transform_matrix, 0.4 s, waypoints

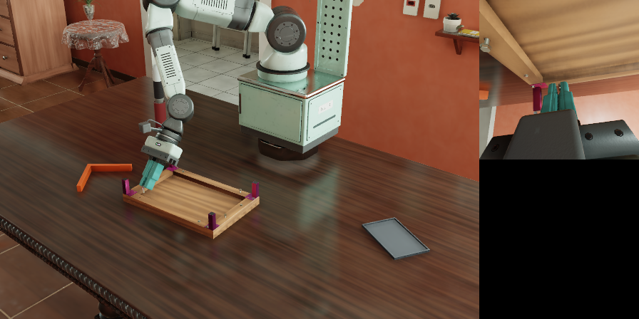R 508 -93 51, 65 4 -76, -9 100 -2, 6. Camera 1365 983 815, -67 -58 -46, -65 76 0
matrix: -0.751 -0.091 0.654 0.508 -0.083 0.996 0.043 -0.093 -0.655 -0.022 -0.755 0.051; gripper: 0.006

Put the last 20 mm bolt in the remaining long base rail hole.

matrix: -0.744 -0.091 0.662 0.512 -0.079 0.996 0.047 -0.092 -0.664 -0.017 -0.748 0.050; gripper: 0.004
